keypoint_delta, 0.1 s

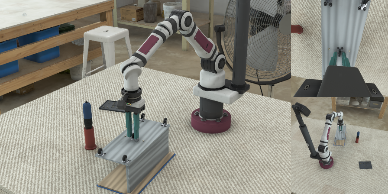R -68 737 1331, -1 100 2, 88 2 -47, 16. Camera 887, -1 41 91, 100 3 0

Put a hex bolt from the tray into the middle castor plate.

R500497500493500504507500496
